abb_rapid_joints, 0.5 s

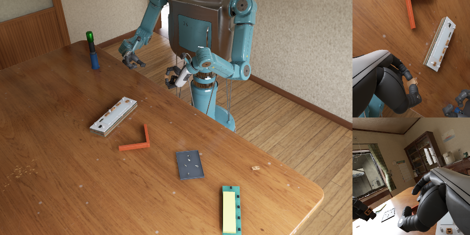R joints 14 23 -14 110 84 -30 9, 514 -81 180, 16 96 -24, 93 -7 36, 19, tips 17 23 106, 17 71 108, 6 44 74. L joints 39 15 -14 106 59 -97 106, 510 61 176, -9 -97 -22, -44 -16 88, 4, tips 18 -34 106, 18 -60 107, 6 -44 63. Torso joints 255. Base. Camera 1599 821 1044, -64 -42 -64, -54 84 -1
T_ROB_R: MoveAbsJ [14.5,22.8,-13.6,110.4,84.0,-30.1,9.4], vmax, fine, tool0;
T_ROB_R: g_MoveTo 18.8;
T_ROB_R: Set_thumb [16.8,23.3,106.1];
T_ROB_R: Set_index [16.9,70.6,107.5];
T_ROB_R: Set_middle [6.0,43.7,74.0];
T_ROB_L: MoveAbsJ [38.8,14.8,-13.6,105.9,59.3,-96.5,106.1], vmax, fine, tool0;
T_ROB_L: g_MoveTo 3.8;
T_ROB_L: Set_thumb [17.5,-33.5,106.5];
T_ROB_L: Set_index [18.1,-60.2,107.5];
T_ROB_L: Set_middle [6.2,-44.5,63.1];
Set_torso [254.8];
Set_base [0.0,0.0,0.0];

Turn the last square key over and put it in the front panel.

T_ROB_R: MoveAbsJ [16.0,15.2,-15.8,105.1,101.0,-34.2,-3.6], vmax, fine, tool0;
T_ROB_R: g_MoveTo 18.5;
T_ROB_R: Set_thumb [16.8,23.2,106.1];
T_ROB_R: Set_index [16.9,70.7,107.6];
T_ROB_R: Set_middle [5.7,43.7,73.4];
T_ROB_L: MoveAbsJ [35.1,12.6,-18.2,109.4,62.7,-85.2,119.4], vmax, fine, tool0;
T_ROB_L: g_MoveTo 0.3;
T_ROB_L: Set_thumb [17.9,-37.5,104.9];
T_ROB_L: Set_index [18.4,-56.5,105.9];
T_ROB_L: Set_middle [6.1,-44.5,63.0];
